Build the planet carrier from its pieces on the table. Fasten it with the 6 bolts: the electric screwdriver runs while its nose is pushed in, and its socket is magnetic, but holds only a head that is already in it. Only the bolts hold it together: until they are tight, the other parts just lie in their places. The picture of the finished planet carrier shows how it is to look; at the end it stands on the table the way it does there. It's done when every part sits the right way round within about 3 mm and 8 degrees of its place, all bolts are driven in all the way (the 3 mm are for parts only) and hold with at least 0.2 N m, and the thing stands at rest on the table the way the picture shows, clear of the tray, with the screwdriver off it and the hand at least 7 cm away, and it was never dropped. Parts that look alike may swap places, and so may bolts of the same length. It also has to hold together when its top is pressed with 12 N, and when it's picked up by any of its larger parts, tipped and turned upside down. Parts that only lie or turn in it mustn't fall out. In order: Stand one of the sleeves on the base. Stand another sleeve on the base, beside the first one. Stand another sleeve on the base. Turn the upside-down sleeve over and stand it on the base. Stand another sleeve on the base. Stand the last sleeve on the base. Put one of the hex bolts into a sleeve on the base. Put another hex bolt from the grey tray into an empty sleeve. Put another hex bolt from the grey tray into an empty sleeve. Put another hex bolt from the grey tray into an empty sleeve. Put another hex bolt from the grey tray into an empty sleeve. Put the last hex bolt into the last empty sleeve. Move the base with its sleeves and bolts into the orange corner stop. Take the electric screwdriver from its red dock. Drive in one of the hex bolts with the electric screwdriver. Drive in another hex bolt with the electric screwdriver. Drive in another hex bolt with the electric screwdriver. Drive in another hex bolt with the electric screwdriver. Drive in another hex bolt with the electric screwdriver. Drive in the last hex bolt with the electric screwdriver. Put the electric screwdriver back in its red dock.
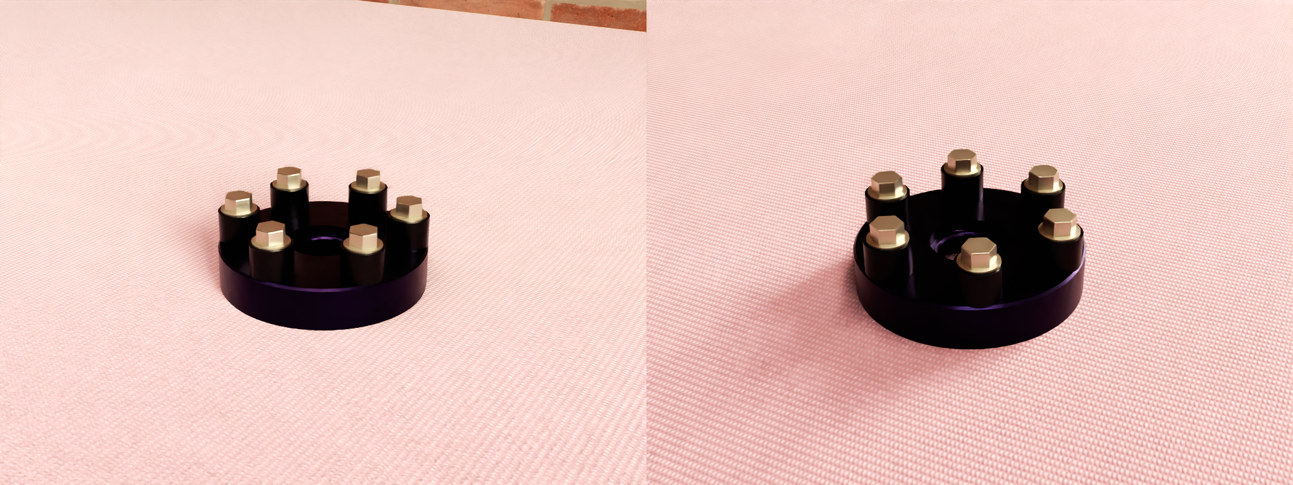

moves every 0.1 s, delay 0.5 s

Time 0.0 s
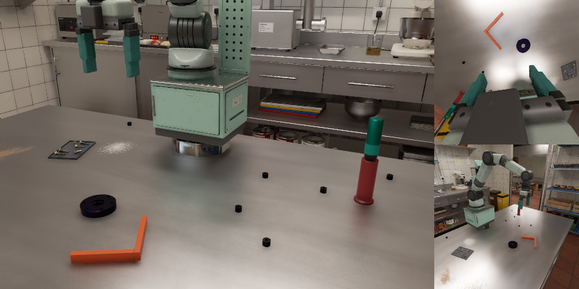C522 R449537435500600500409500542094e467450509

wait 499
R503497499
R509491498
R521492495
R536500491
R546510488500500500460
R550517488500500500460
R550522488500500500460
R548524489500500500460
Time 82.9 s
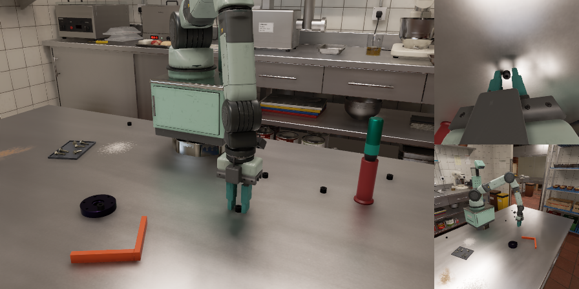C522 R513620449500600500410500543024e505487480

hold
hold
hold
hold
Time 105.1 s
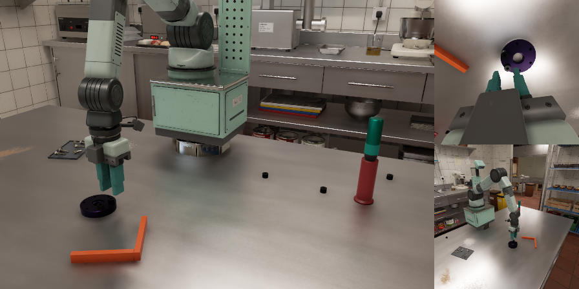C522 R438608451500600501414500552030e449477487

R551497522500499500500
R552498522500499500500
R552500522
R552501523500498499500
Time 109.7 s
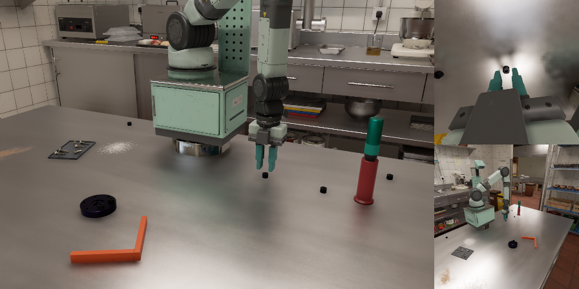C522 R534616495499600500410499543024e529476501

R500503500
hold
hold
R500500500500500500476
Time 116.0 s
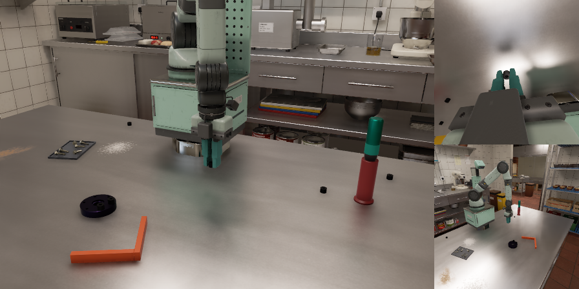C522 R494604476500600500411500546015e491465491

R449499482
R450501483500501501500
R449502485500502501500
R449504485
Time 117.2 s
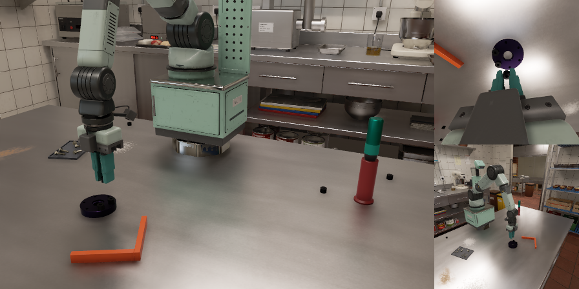C522 R431605454501600500414500550015e443474492

hold
hold
hold
hold
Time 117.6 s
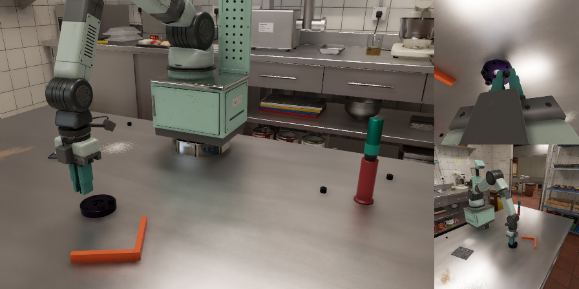C522 R420610451500600500414500552015e437482490

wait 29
R500502500
R500505500
R500508500
R500510500
R500509499
R500508499
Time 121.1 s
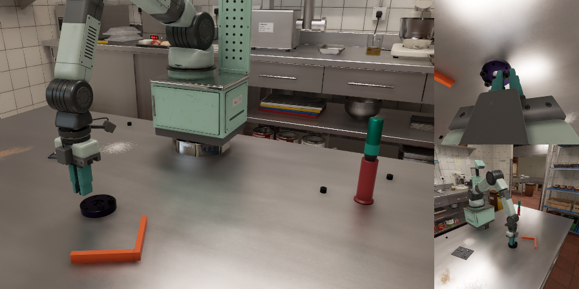C522 R420610452500600500415500552015e437482490

R500505500
R500504500
hold
R500502500500500500515
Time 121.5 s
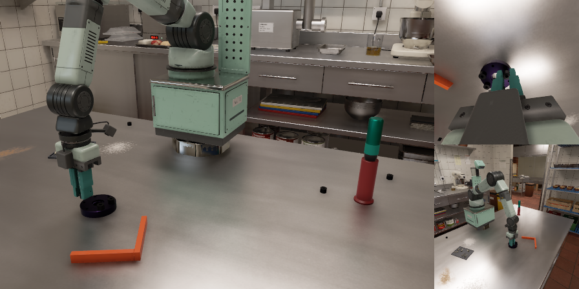C522 R420613452500600500415500552015e436484489

hold
hold
hold
hold
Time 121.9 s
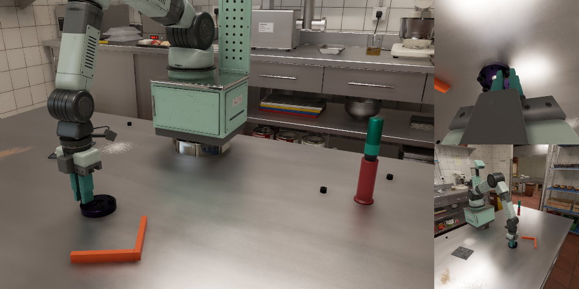C522 R420616451500600500415500552015e436486488

R500496500
R500490500
R500486500
R500485500
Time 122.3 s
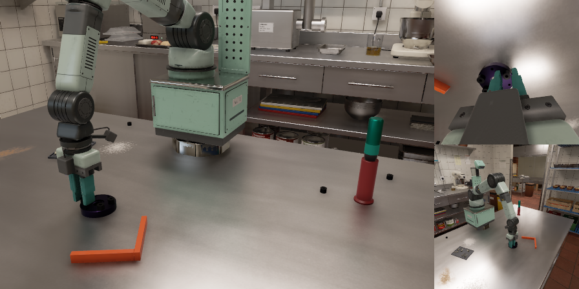C522 R420616451500600500415500552030e436486488

R500490500
hold
hold
R500500500
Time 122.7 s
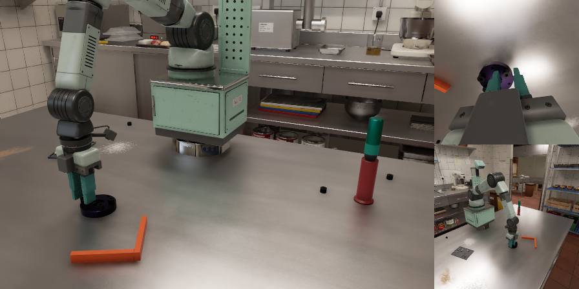C522 R420615451500600500415500552030e436485488

hold
hold
hold
hold
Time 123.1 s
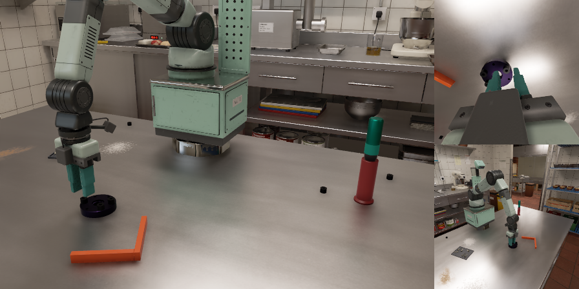C522 R420611451500600500415500552030e437482490

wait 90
R500499501501500499500
R498493503503500498500
R495487508507499496500
R489483521510499494500e485495514
R484484536512499493500
R481487545511498493500
R480490551510499494500
R481493553510499495500
R483495553509499495500
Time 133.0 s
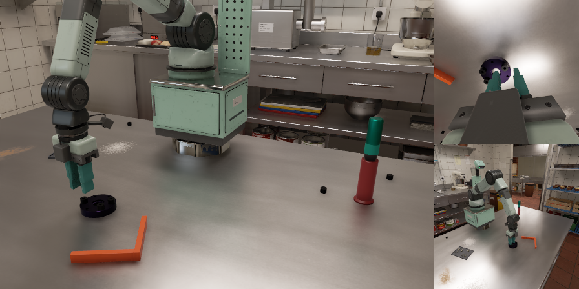C522 R419608453503600505414500551030e436481491

R485496554508499495500
R487496555508499496500
R489497555507499496500
R490498556507499496500
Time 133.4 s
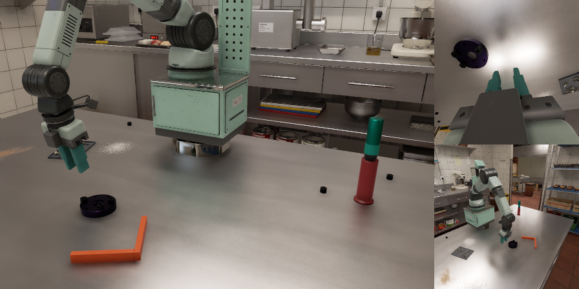C522 R412602471512597520413500550030e428478500

R492499556507499496500
R494499555507499497500
R496500556507500497500
R498501554507499497500
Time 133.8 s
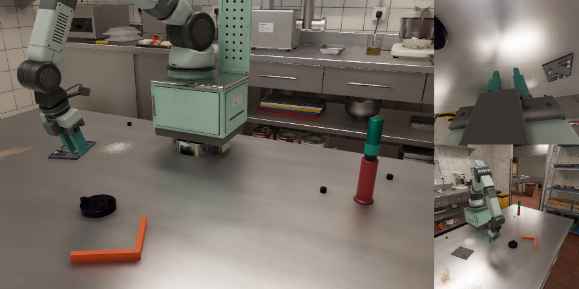C522 R405600493518593532413500549030e422476507

R499502554506499497500
R500502555506499497500
R502502555507499497500
R504503556507499497500e488506514
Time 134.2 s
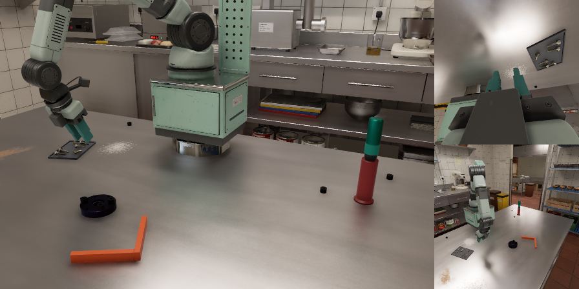C522 R402599517523589541412501548030e417474515

R506503557507500496500
R507504554506500497500
R508505556507499497500
R508505556507499497500
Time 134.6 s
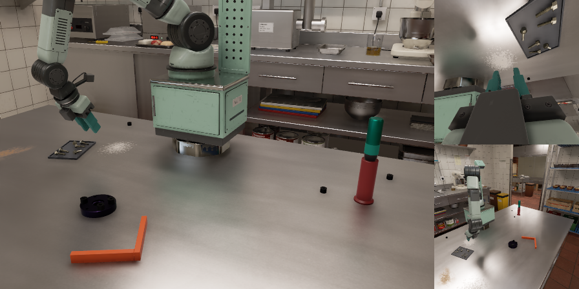C522 R401600540526584548412500547030e413475521

R509506554507499496500
R511507554508499496500
R512509553508498496500
R514511552509498496500
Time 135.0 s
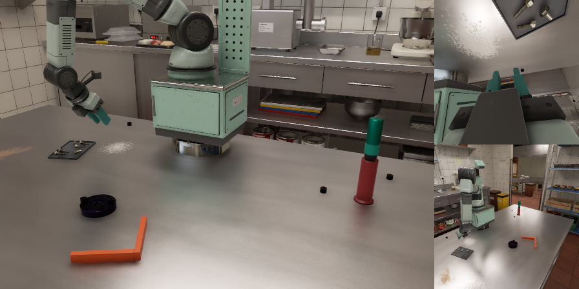C522 R403602563530577556411500547030e408478526

R514512548510499496500
R511513540510499496500
R508515530510498495500
R505515516509498496500
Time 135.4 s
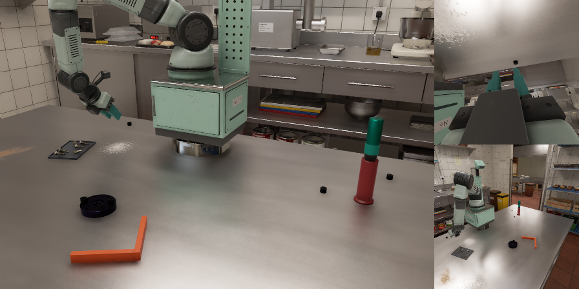C522 R407604587533569564411501545030e402486530

R502510506506499498500
hold
hold
R500500500
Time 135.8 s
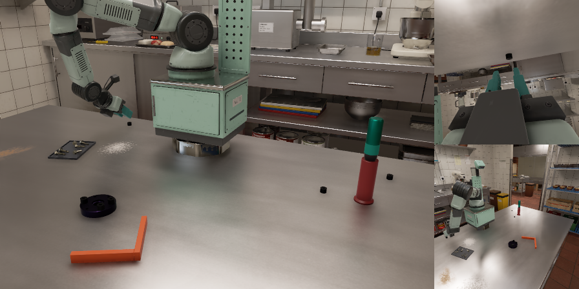C522 R413609607536558573410500544030e395501530

hold
hold
hold
hold
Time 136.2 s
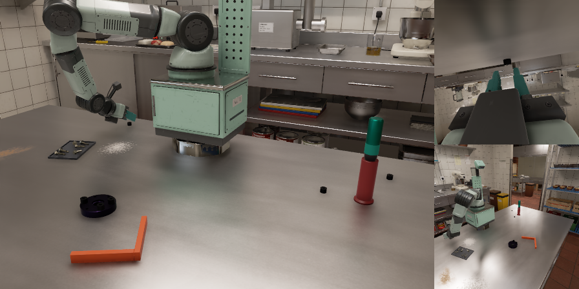C522 R414613611537550579410500543030e394512528

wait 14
R500500500500500500494
R499502501
R497504502
R497504503
R498505502
R499505501
R499505501
R500505500
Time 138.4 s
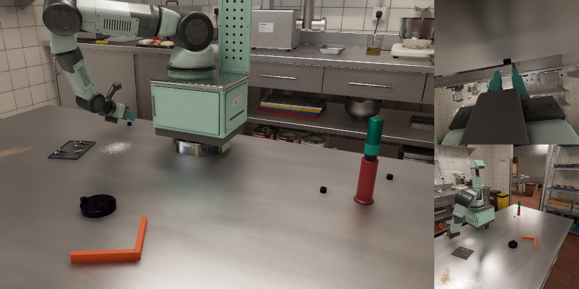C522 R414614611537550578410500543024e394512528

R500505500
R500504500
R500502500
R500502500
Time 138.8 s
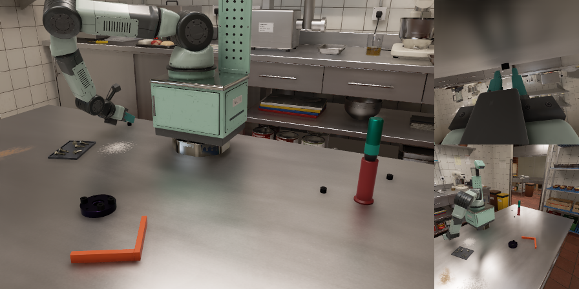C522 R413616612537550578410500543024e393514529

hold
R500502500
hold
R500502499
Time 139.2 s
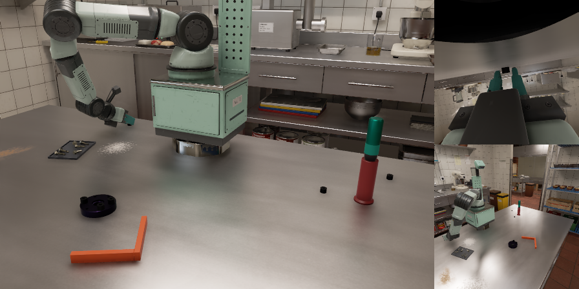C522 R413618612537550578410500543024e393516529

R500500500
hold
hold
hold
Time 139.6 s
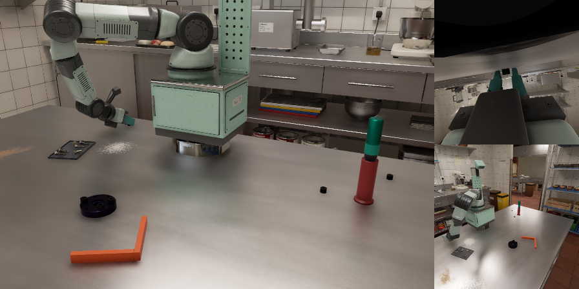C522 R413618612537550578410500543024e392517529

hold
hold
R500500500500500500476
hold
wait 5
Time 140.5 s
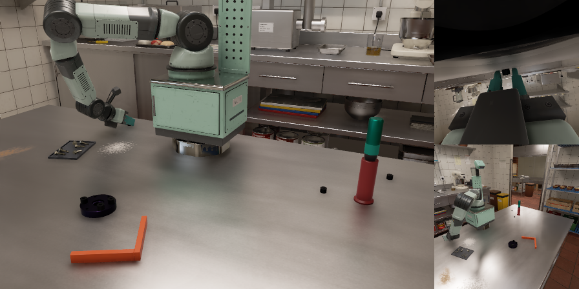C522 R413618612537550578410500543023e393517529

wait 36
R500495498497499501500
R499489496493497503500
R495485488488495505500
R491484477485494506500
R487485465484494506500
R485487455483494506500
R484490449483494506500
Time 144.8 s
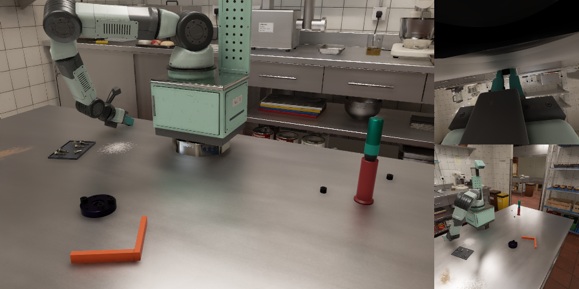C522 R413618612536551578409500542015e393516529

R483492445484494505500
R484494443485494504500
R486495443486494503500
R488496443486495503500
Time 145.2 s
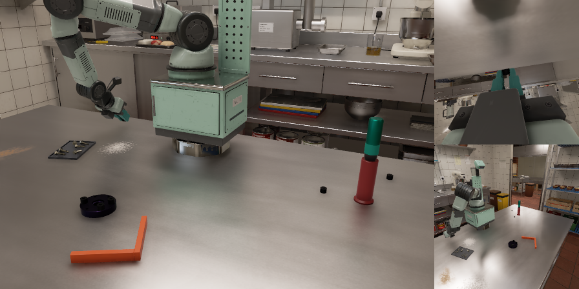C522 R410611603525568569406500535015e397498527

R489498442486495503500
R491500442487495503500
R493501440487496502500
R494501440486496502500
